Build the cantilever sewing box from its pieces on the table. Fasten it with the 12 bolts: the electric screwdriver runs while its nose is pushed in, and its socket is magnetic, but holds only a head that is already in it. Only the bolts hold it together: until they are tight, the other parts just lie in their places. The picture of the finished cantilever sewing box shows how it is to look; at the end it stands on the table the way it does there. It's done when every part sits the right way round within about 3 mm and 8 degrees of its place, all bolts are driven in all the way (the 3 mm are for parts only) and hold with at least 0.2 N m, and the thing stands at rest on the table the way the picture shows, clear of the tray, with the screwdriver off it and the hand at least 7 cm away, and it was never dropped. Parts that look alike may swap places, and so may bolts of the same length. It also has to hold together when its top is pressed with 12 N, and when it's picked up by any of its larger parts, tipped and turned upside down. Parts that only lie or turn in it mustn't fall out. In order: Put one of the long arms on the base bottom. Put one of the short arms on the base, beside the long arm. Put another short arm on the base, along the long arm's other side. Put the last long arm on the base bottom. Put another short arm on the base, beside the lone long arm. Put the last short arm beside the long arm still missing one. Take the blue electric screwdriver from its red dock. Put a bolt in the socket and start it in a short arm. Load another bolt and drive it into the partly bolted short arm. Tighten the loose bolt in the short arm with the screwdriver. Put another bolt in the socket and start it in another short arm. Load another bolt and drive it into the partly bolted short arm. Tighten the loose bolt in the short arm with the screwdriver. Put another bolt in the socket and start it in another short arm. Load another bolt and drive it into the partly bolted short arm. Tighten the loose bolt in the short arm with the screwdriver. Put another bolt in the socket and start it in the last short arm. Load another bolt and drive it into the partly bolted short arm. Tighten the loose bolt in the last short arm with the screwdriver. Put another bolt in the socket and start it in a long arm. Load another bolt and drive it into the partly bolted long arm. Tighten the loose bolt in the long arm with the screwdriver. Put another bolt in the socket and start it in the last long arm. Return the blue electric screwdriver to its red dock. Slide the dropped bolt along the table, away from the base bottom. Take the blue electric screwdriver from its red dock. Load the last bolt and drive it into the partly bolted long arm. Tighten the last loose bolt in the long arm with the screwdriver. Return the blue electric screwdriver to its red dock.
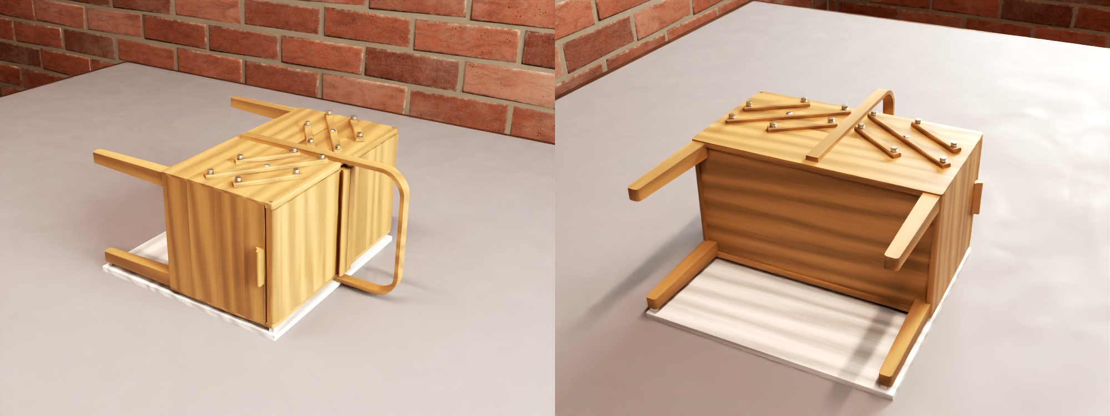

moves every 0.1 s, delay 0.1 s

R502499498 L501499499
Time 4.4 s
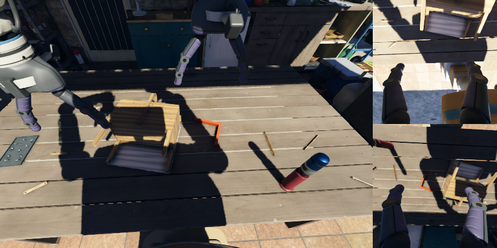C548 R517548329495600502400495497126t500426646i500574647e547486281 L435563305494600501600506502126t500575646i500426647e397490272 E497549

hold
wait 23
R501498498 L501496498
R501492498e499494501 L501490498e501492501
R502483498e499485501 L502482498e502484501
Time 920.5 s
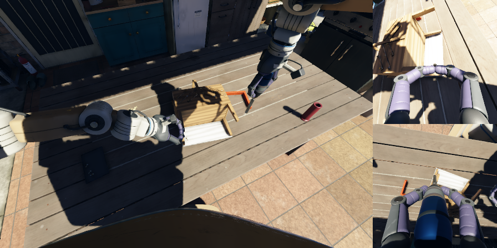C555 R564594352494600500412494453022t500479645i500518646e585508300 L498626337564564542527533409000t500507630i500494631e400568292 E500555

L545488502498493486500e528518501
L545488501497493485500
L545489501497493485500
L544489501498494485500e533516497
L542490502498495486500
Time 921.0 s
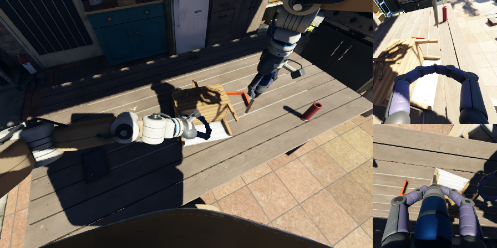C555 R564594352494600500412494453022t500479645i500518646e585508300 L522621339573549548545518413000t500507630i500494631e415578291 E500555

L541493503498496488500
L537496506498496491500
L533500507499498494500
L529503509500499496500
L523504509e530496501
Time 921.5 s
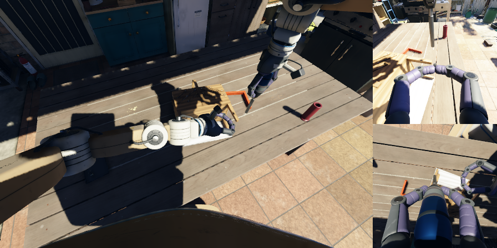C555 R563594353494600500412494453022t500479645i500518646e585508301 L542620342578538551553506415000t500507630i500494631e433584289 E500555

L517504508
L510502505
L503500501500500500500
hold
hold
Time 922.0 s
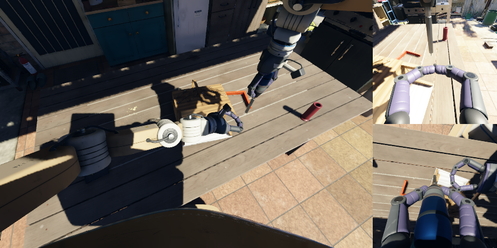C555 R563594352494600500412494453022t500479645i500518646e584508300 L549622345578537551553505415000t500507630i500494631e443582289 E500555

hold
B500498502
B501493509
B503484521
B504475533
B506467544
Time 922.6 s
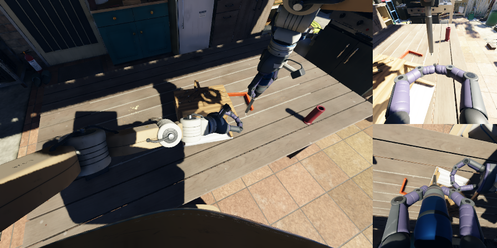C555 R564594353494600500412495453022t500479645i500518646e585508300 L550622345578537551553505415000t500507630i500494631e444582290 E500555

B508459554
B509453562
B511447570
B512442576
B513441578
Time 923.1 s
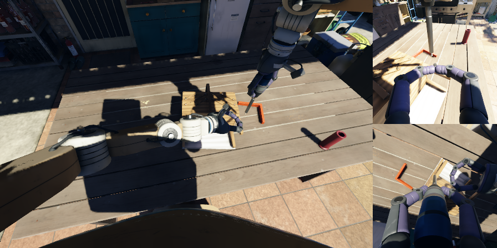C555 R564594353494600500412494453022t500479645i500518646e584508298 L549622346578537551553505415000t500507630i500494631e442582291 E500555

B513439581
B513438582
B513441579
B512444574
B511446570
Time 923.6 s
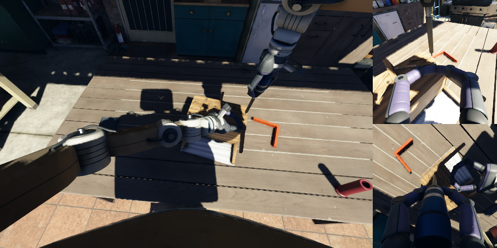C555 R563594353494600500412494453022t500479645i500518646e583508298 L549622345578537551553505415000t500507630i500494631e442582291 E500555

B509453562
R499497498 B508460553
B506467543
B504475532
B503484520
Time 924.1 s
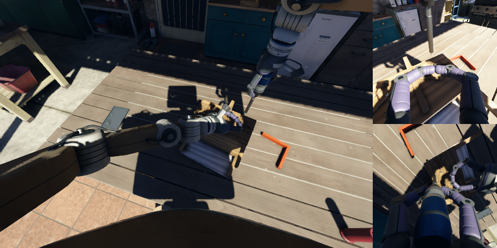C555 R563594352494600500412494453022t500479645i500518646e583508299 L548622345578537551553505415000t500507630i500494631e442582290 E500555

B501493509
hold
hold
hold
hold
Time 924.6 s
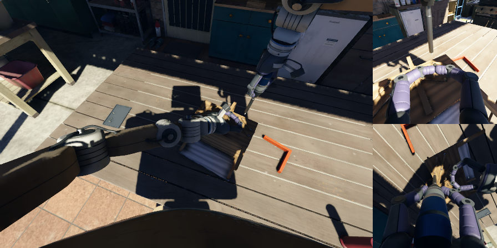C555 R563594353494600500412495453022t500479645i500518646e585508301 L549622345578537551553505415000t500507630i500494631e444582289 E500555

hold
hold
hold
hold
hold
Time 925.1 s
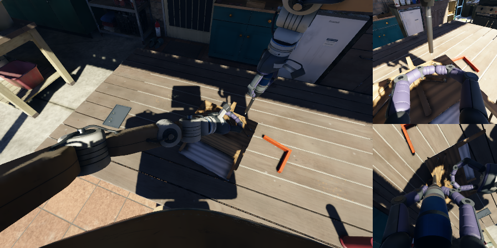C555 R563594353494600500412494453022t500479645i500518646e584508300 L549622345578537551553505415000t500507630i500494631e443582289 E500555

hold
R499501499 L498502499
R497506500 L497507500
R497510500500500499500 L495512501
R498512499 L494513501
R499509498 L495509500
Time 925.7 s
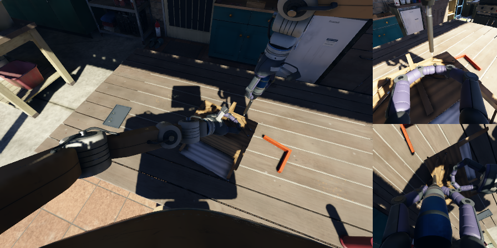C555 R563598353494600499412495453022t500479645i500518646e583510301 L548626346578537551553505415000t500507630i500494631e444583288 E500555

L497503500
hold
hold
hold
hold
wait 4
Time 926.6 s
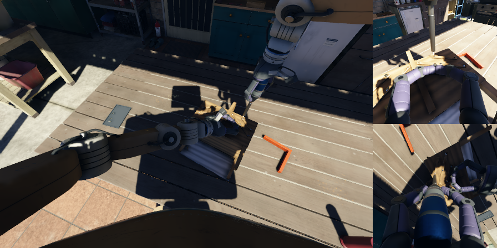C555 R563600353494600500412495453022t500479645i500518646e584511302 L547628346578537551553505415000t500507630i500494631e444584287 E500555

hold
hold
hold
hold
hold
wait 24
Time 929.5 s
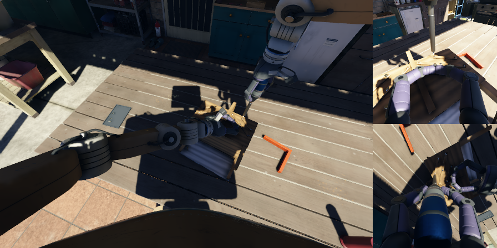C555 R563600353494600500412495453022t500479645i500518646e584511302 L547628346578537551553505415000t500507630i500494631e444584287 E500555

hold
hold
hold
hold
hold
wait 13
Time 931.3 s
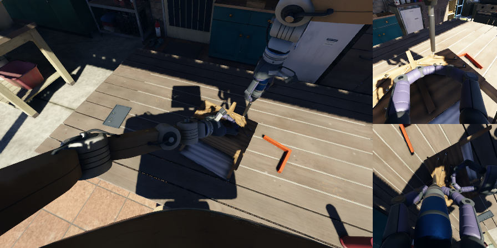C555 R563600353494600500412495453022t500479645i500518646e584511302 L547628346578537551553505415000t500507630i500494631e444584287 E500555

hold
hold
hold
hold
hold
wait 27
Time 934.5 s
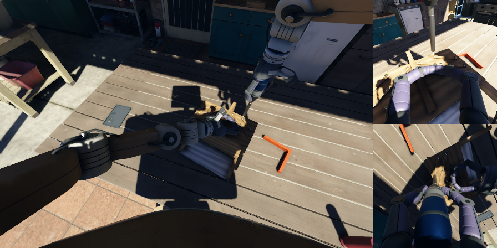C555 R563600353494600500412495453022t500479645i500518646e584511302 L547628346578537551553505415000t500507630i500494631e444584287 E500555

hold
hold
hold
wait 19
R499498498
R499499497
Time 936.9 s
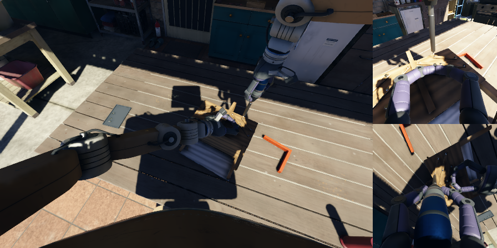C555 R563600353494600500412495453022t500479645i500518646e584511302 L547628346578537551553505415000t500507630i500494631e444584287 E500555

hold
R498499497
hold
R499499497
hold
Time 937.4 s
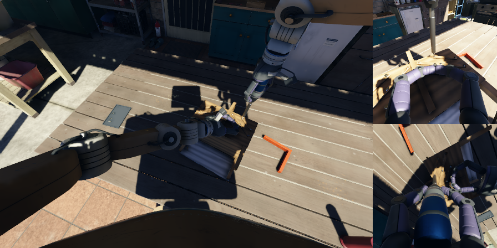C555 R563600353494600500412495453022t500479645i500518646e584512302 L547628346578537551553505415000t500507630i500494631e444584287 E500555

L499499498
hold
hold
hold
hold
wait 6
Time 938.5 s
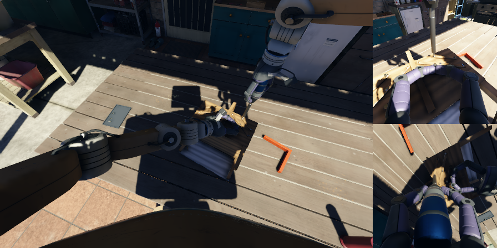C555 R563601352494600500412495453022t500479645i500518646e584512302 L547628346578537551553505415000t500507630i500494631e444584287 E500555

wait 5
R500498498
hold
hold
hold
hold
R500498497
hold
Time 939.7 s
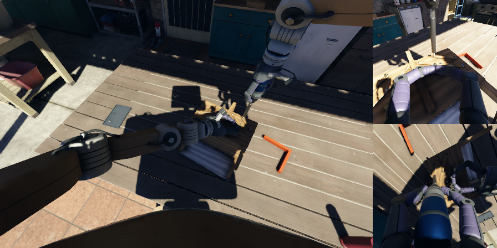C555 R563601352494600500412495453022t500479645i500518646e585512302 L547628346578537551553505415000t500507630i500494631e444584287 E500555

hold
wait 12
R498498498
R498500498
R498502498
hold
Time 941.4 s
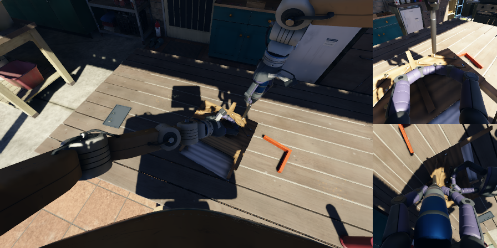C555 R563601352494600500412495453022t500479645i500518646e585512302 L547628346578537551553505415000t500507630i500494631e444584287 E500555

L499498499
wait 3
R499497498
R499495498
R498493499
R498493500
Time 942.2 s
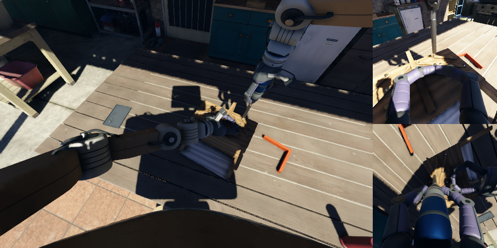C555 R563601352495600500412495453022t500479645i500518646e585512302 L547628346578537551553505415000t500507630i500494631e444584287 E500555

R498494500
hold
hold
hold
hold
hold
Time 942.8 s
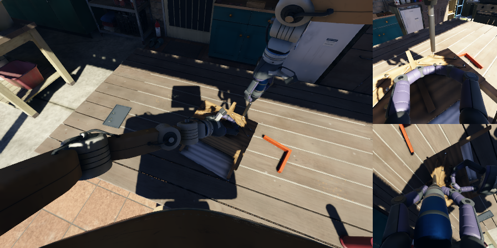C555 R563600353494600500412495453022t500479645i500518646e584512302 L547628346578537551553505415000t500507630i500494631e444584287 E500555

hold
hold
hold
hold
hold
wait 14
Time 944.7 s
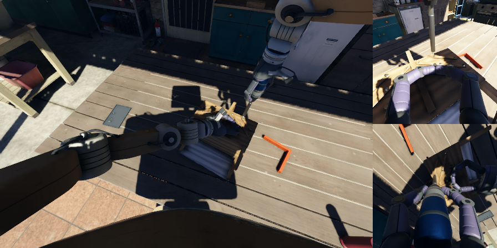C555 R563600353494600500412495453022t500479645i500518646e584512302 L547628346578537551553505415000t500507630i500494631e444584287 E500555

hold
hold
hold
hold
hold
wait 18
